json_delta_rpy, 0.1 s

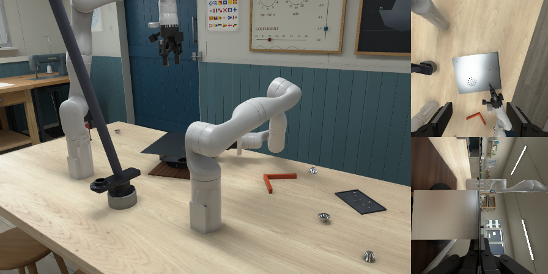R 472 -14 106, -53 85 0, 0 0 100, 0. L 379 80 452, 0 -3 -100, 98 21 0, 85. Camera -679 -907 599, 75 58 -31, 61 -79 -2

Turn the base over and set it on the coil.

{"right": {"grip": 0.18}}
